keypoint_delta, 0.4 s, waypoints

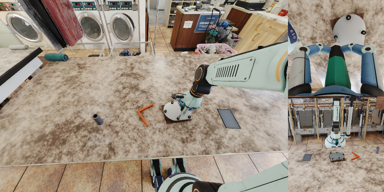R 229 481 280, -4 100 1, 54 1 84, 28, tips 0 -22 132, 20 9 133, -19 12 131. Base. Camera 639, 0 78 62, 100 0 0

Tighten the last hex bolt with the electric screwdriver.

R500514500508500512492500488t500518488i473486477m523487481 B500500500
